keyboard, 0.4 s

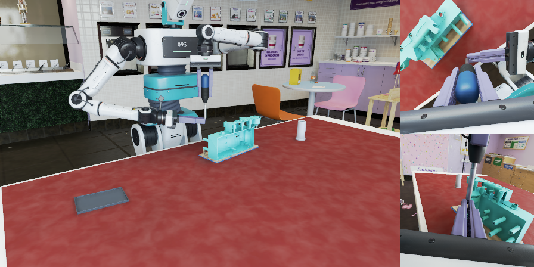R 8 336 1272, 99 11 8, 8 -1 -100, 3. L 20 212 1273, 0 100 1, -100 0 -9, 34. Base. Camera 462, 0 30 95, 100 1 0

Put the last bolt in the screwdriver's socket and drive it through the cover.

L> r4 x10
